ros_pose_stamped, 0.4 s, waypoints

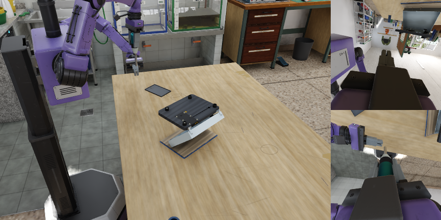R 413 27 389, -9 -2 -100, 17 -99 0, 35. L 420 51 218, -26 -96 -12, 96 -27 4, 2. Base. Camera 7 -1210 827, 35 76 -55, 90 -43 -1
right_pose: {position: {x: 0.4126, y: 0.0266, z: 0.3885}, orientation: {x: 0.995, y: 0.086, z: -0.048, w: 0.004}}
right_gripper: {position: 0.0355}
left_pose: {position: {x: 0.4195, y: 0.0508, z: 0.2177}, orientation: {x: 0.605, y: 0.443, z: -0.516, w: 0.414}}
left_gripper: {position: 0.0018}
base: {forward: 0.0000, left: 0.0000, turn_left: 0.000}

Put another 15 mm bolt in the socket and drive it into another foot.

right_pose: {position: {x: 0.4123, y: 0.0264, z: 0.3894}, orientation: {x: 0.995, y: 0.087, z: -0.042, w: 0.003}}
right_gripper: {position: 0.0006}
left_pose: {position: {x: 0.4140, y: 0.0344, z: 0.2204}, orientation: {x: 0.592, y: 0.449, z: -0.530, w: 0.409}}
left_gripper: {position: 0.0005}
base: {forward: 0.0002, left: 0.0000, turn_left: -0.001}
